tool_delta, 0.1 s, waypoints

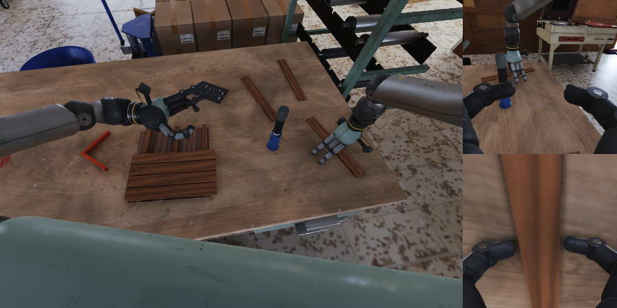R 417 690 440, -1 100 0, -89 -1 -45, 48, tips 0 -34 129, 23 101 130, 0 32 130, -23 101 131. L -93 421 364, 99 0 -11, -11 0 -99, 49, tips 0 34 129, 23 -100 131, 0 -32 131, -23 -103 129. Base. Camera 691, 0 86 52, 100 0 0

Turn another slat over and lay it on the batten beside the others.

R501500502499500500473t500511499i500502499m500488499r500501499 L500500500500500501501t500500500i500497497m500500500r500500500 B500500500
